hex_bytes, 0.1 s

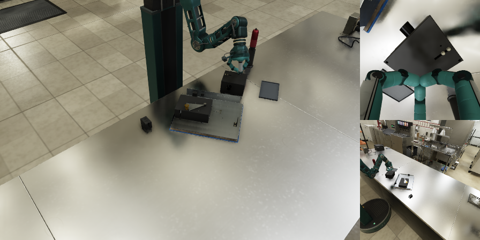R 299 830 1215, 11 99 3, 1 -4 100, 1, tips 0 -9 135, 7 4 134, -8 5 134. Base. Camera 932, 0 69 72, 100 0 0

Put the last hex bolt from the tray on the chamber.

7FB7FD7E57AB6FD949FFF800800800800800800800800800800800800
